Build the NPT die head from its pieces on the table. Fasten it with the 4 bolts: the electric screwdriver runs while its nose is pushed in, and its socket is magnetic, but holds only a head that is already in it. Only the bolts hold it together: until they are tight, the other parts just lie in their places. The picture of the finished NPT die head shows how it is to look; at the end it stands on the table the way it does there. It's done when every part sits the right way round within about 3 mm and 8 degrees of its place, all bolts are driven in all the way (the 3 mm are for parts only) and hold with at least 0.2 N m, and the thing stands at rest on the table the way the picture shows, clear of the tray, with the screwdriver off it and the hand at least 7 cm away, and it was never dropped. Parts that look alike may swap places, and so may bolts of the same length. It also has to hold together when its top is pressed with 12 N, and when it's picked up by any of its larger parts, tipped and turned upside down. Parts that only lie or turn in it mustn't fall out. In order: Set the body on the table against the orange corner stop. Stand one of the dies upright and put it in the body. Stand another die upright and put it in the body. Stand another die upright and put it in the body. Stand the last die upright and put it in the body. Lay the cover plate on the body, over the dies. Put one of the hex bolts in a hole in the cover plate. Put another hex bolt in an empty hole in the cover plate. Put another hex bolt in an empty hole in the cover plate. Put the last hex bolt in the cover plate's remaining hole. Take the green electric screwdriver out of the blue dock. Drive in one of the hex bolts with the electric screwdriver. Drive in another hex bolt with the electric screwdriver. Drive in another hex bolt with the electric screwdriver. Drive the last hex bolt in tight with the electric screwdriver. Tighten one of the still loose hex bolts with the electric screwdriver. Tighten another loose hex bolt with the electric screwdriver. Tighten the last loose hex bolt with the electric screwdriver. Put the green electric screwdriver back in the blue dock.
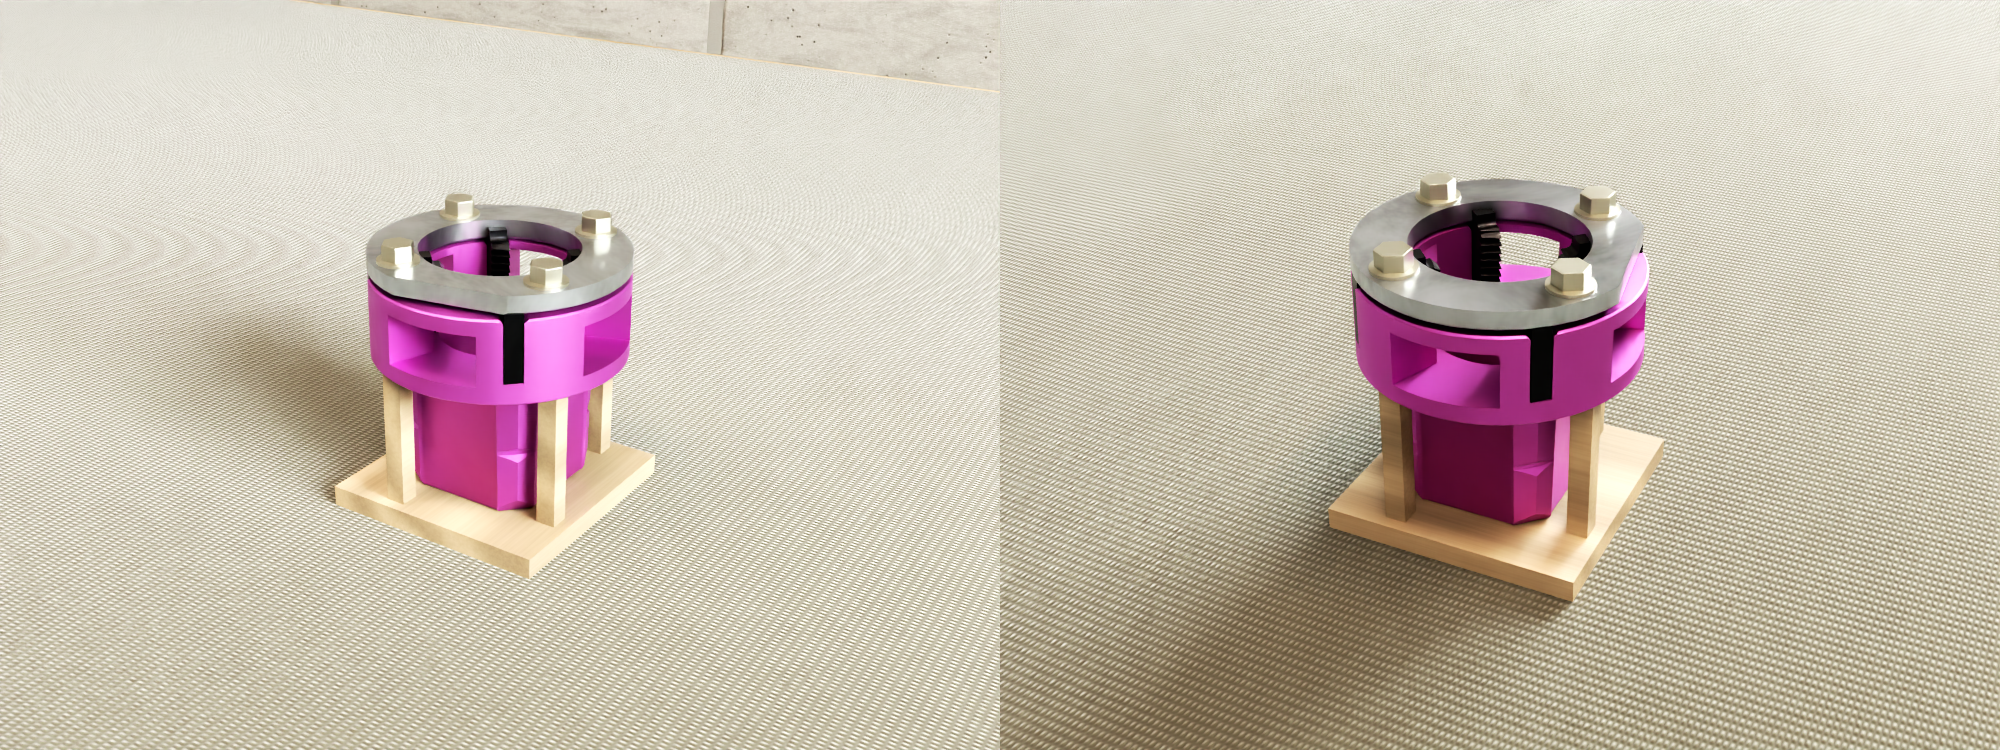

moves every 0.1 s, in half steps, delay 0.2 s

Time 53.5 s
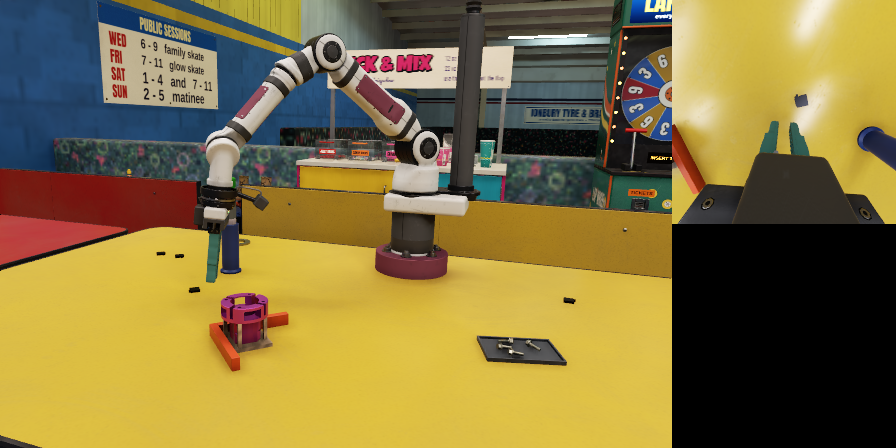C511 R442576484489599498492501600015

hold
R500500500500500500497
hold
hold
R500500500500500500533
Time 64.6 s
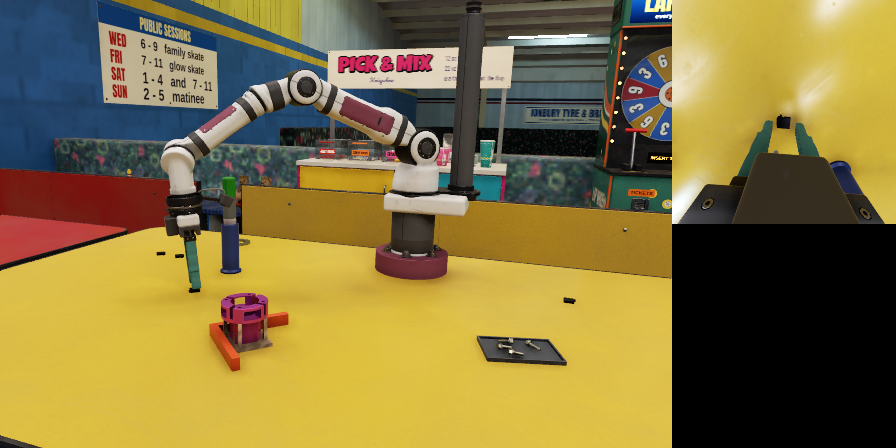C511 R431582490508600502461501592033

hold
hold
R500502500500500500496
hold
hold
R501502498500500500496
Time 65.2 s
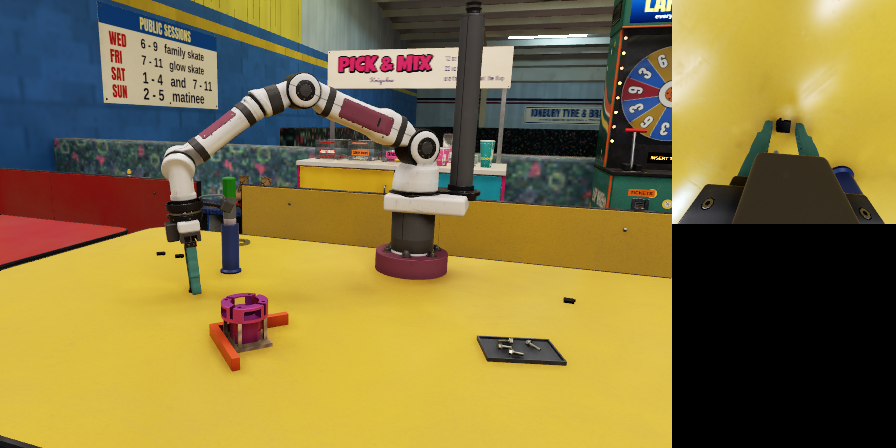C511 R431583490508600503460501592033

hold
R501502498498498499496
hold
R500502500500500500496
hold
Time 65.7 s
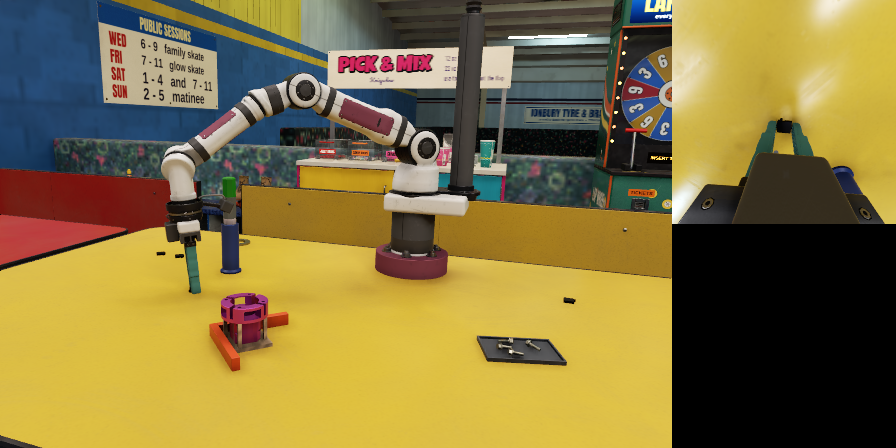C511 R431583490508600503460501592023

R502502499500500500496
hold
R500502500500500500496
R500502500
hold
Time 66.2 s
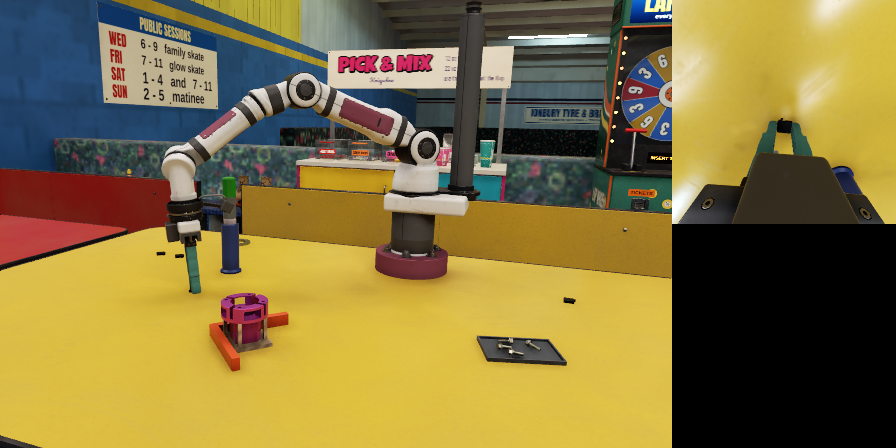C511 R431583490507600503460500592021

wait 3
R500498500
R504482499498502499500
R511466497500508500505
R527466491500518500500
R546474486501528498500
R555484482501534498500
R557492481501536498500
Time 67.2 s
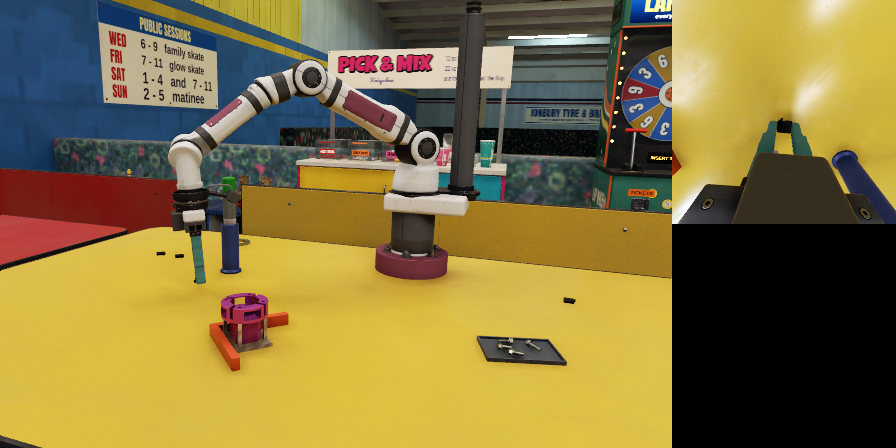C511 R435577489507600501469501595021

R559496481501536498500
R557500481499536498500
R557508483499534498500
R549516487501530498500
R531528492500518500500
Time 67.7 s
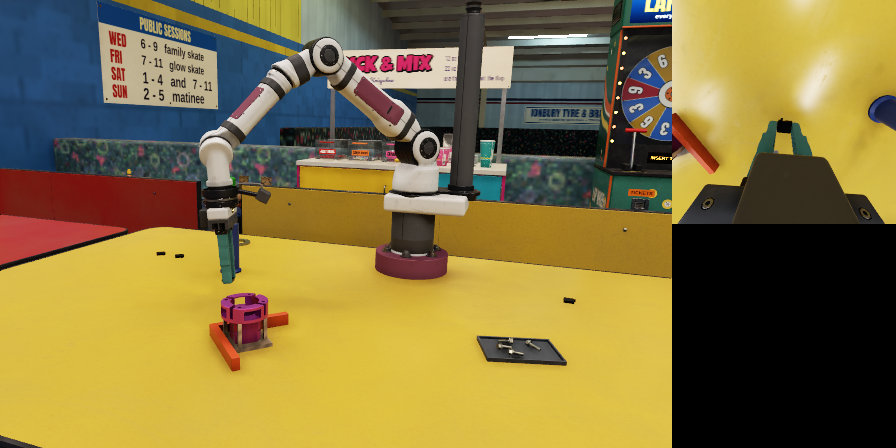C511 R451576484507600499503501600021

R511536497
R502528499
R501514498500500500500
hold
R500500500500500500515
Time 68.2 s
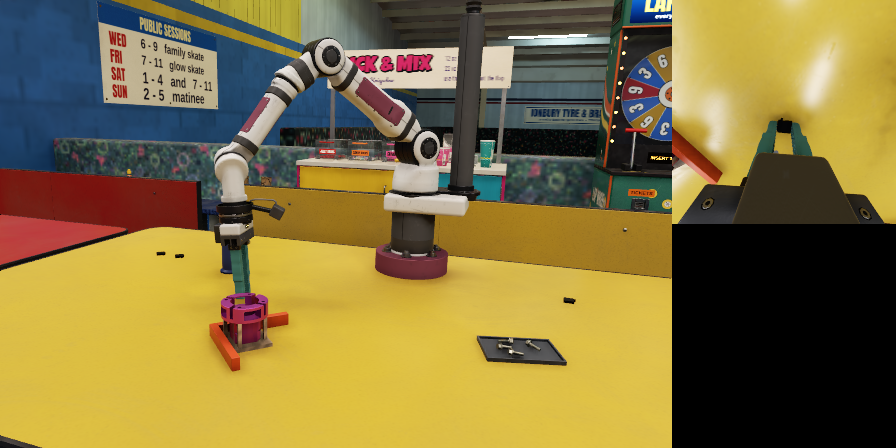C511 R456583483508600498514501599021

R500500500500500500512
hold
hold
hold
hold
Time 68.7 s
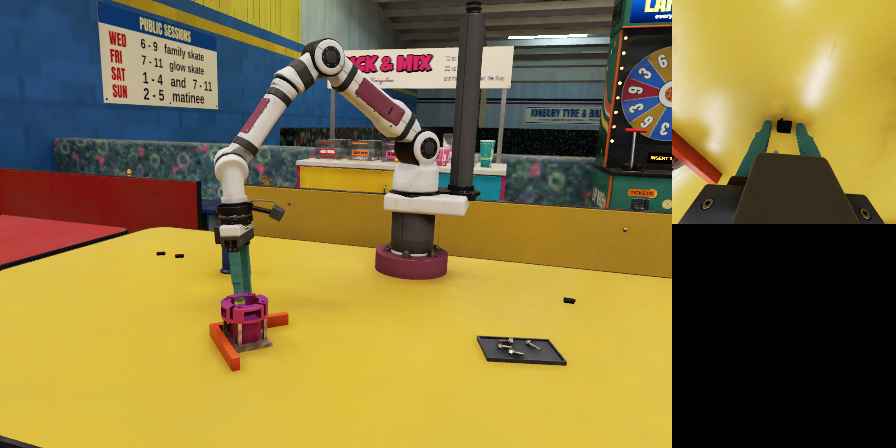C511 R456583482508600498514501599033

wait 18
R500488500499500498500
R498470501499500496500
R498464501499500487500
R500470500496500476500
R502476501494500469500
R502480501495500467500
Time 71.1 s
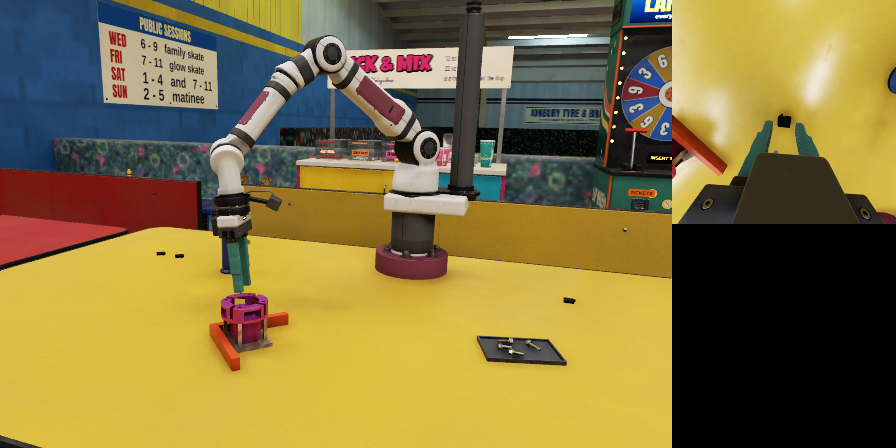C511 R456578483512599498514501599033

R500486500495500465500
R500488500493500465500
R502490501493500467500
R502494501495500467500
R500496500496500470500
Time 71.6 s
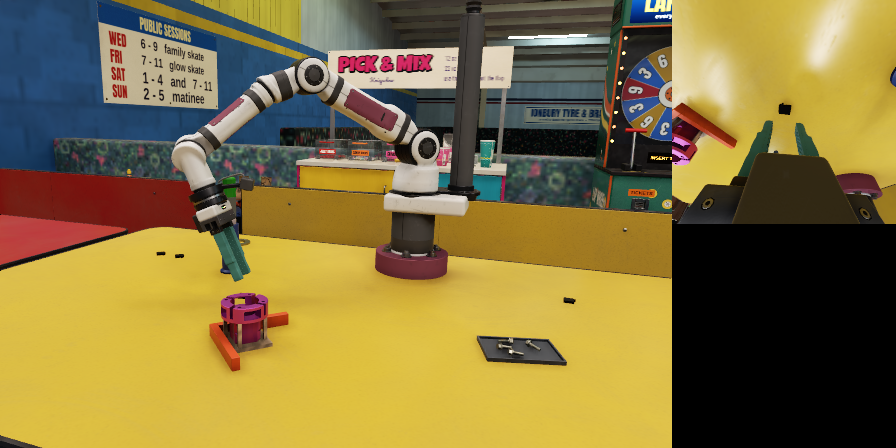C511 R456573483542591493514501599033

R499498502496500472500
R499502502496500476500
R502508501497500481500
R502518499497502487500
R500526500498502491500
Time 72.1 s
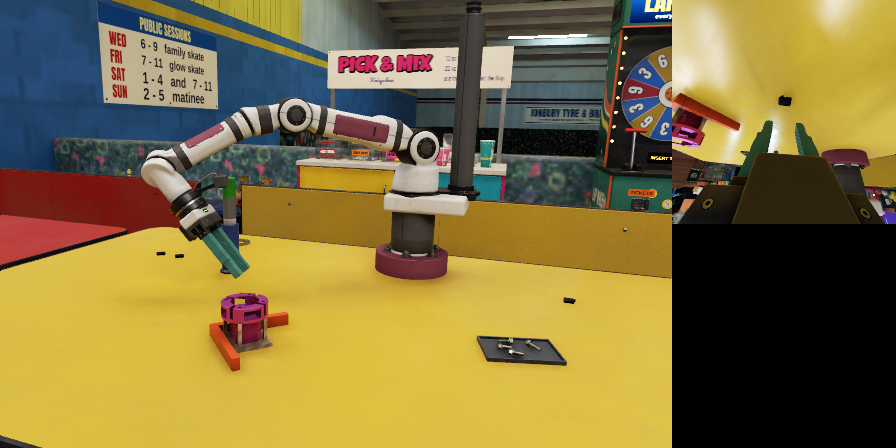C511 R456572483564576490514502599033

R500520500
R500510500
hold
hold
hold
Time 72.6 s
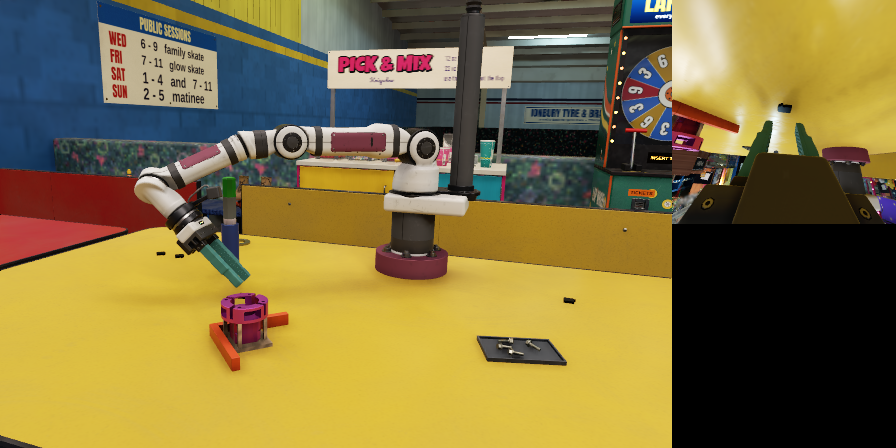C511 R457576483570571488515502599033

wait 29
R500504500
R500516500500502500500
R501524498500504500500
R501528498500506500500
R498524499
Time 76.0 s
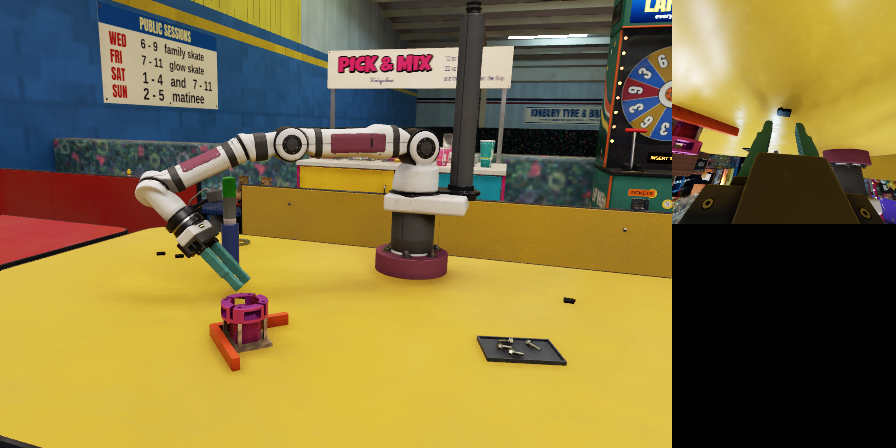C511 R457578483569571488516502599033

R498514499499502502500
R500508500
hold
hold
R500502500500500500496
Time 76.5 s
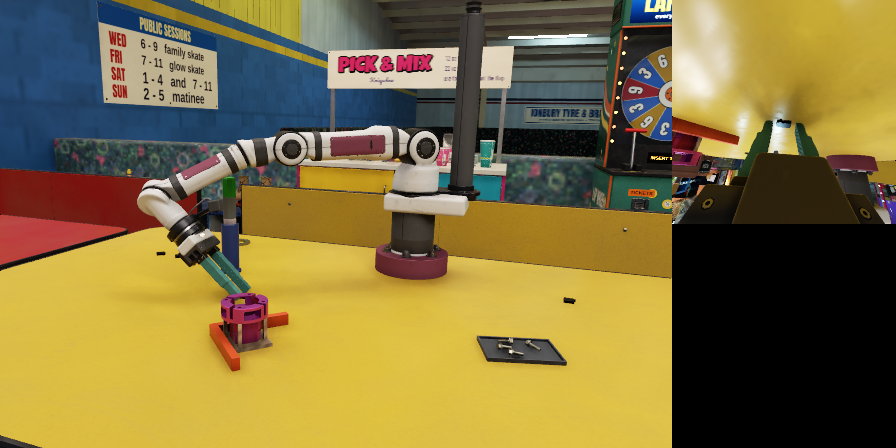C511 R457582483569571486519502598033

hold
hold
R500502500500500500496
hold
R499502498500500500496
hold
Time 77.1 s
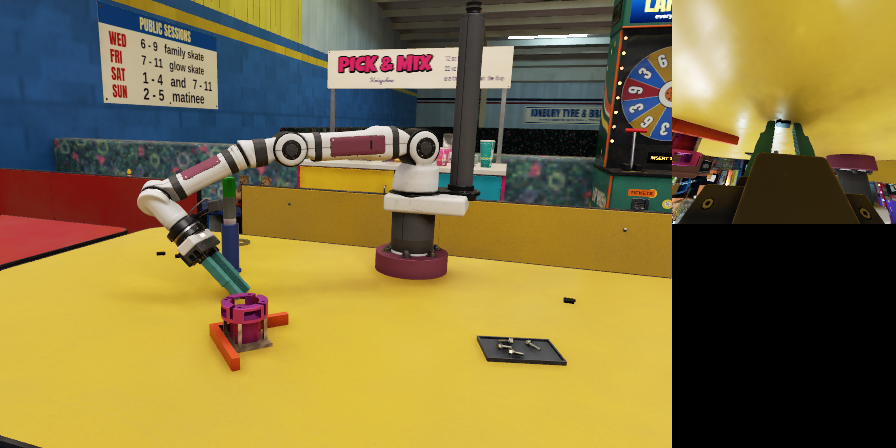C511 R457582483569571486519501598026

R501502498498500501496
hold
R500502500500500500496
hold
R501502498500500500505
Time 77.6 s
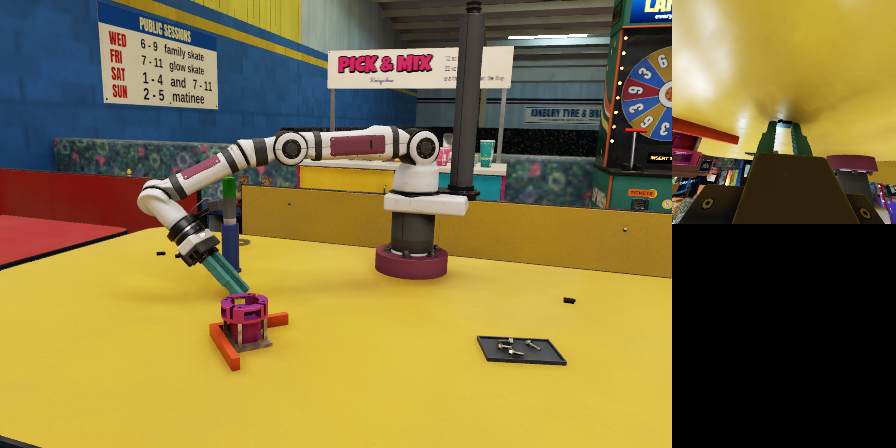C511 R457582483569571486519502598021

hold
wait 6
R500498500
R498482501499498504500
R495468505500492508500
R492468508498484514500
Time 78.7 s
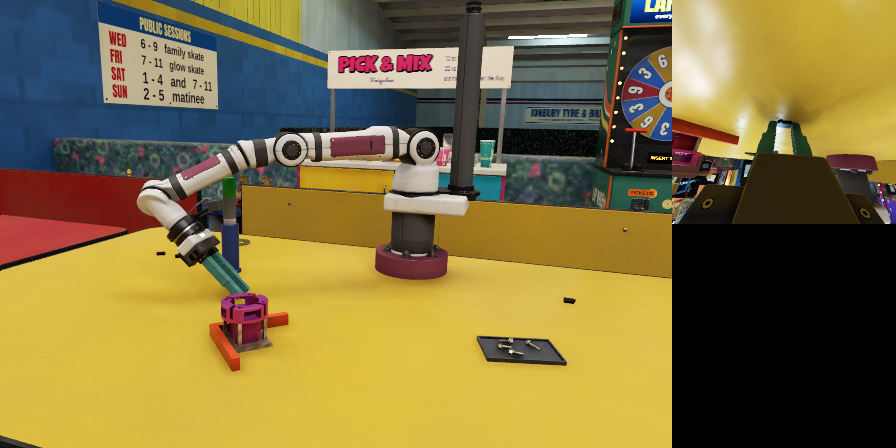C511 R457582483569571486519502598021

R490476512498478522500
R488482513497476526500
R486486513496476528500
R485490510496476528500
R484490506496476528500
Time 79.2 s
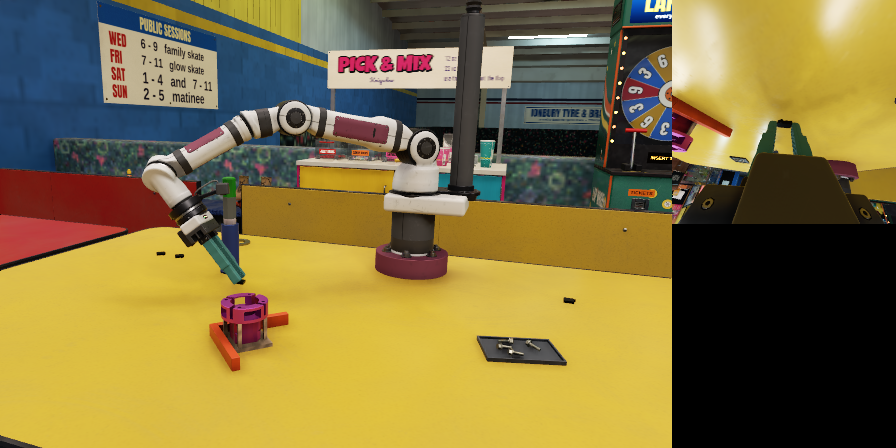C511 R454575485556583494501506600021

R486488504494476527500
R487488503494476529500
R487486501494476529500
R489486501496478530500
R490486499495480532500
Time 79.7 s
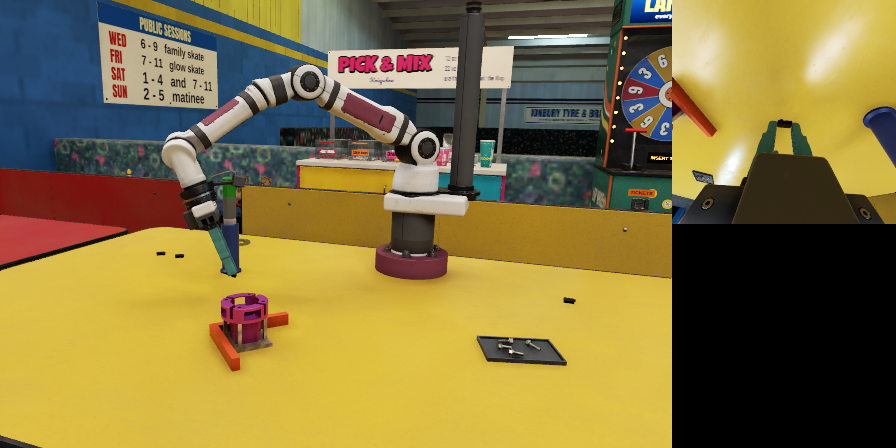C511 R450572487534594499478509597021

R490486497493480531500
R489486495494478529500
R491486493494480529500
R494486492493480531500
R494486492493480531500
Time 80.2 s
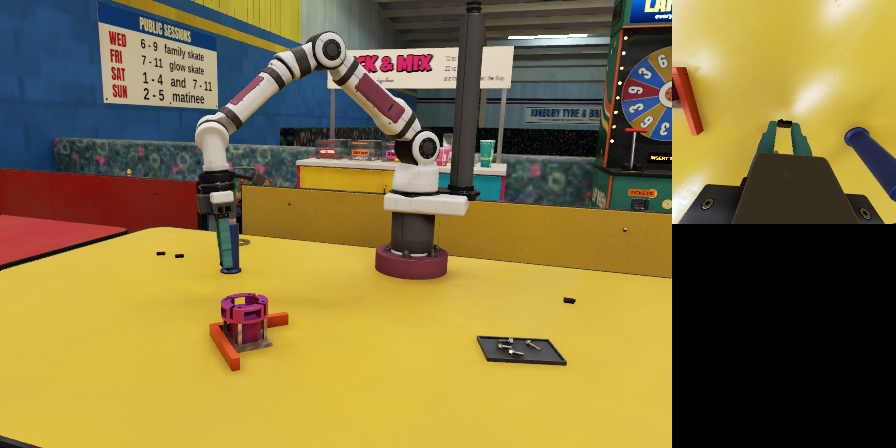C511 R447568486506600498457504590021

R494488490491482531500
R497490487491482531500
R500492484489480530500
R504494478487482530500
R505496474487482530500
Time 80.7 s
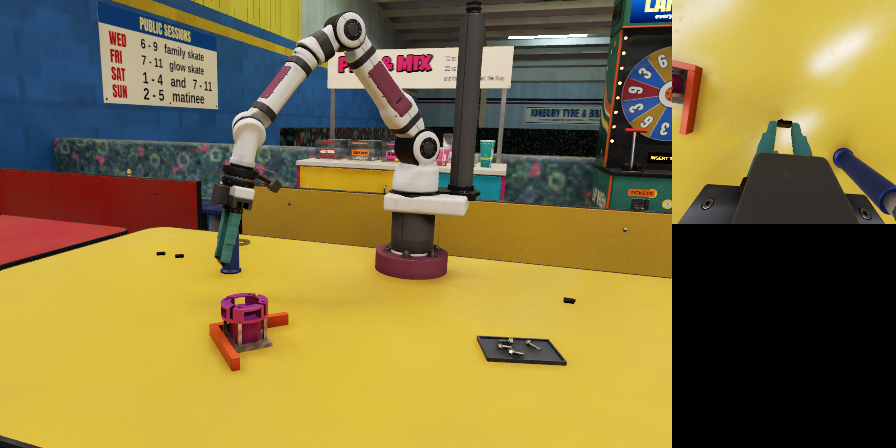C511 R446565483477597489441495581021

R507502469486480529500
R513512462483480524500
R522520452480478519500
R534530445476478512500
R543536444473478507500
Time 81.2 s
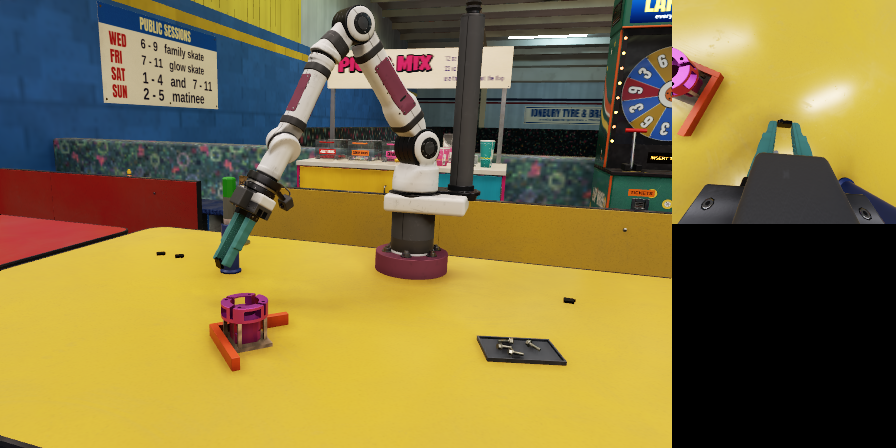C511 R448565476456585471430488570021

R551538444472476503500
R551538452475478499500
R535542472484488500500
R515542490492494500500
R505530497
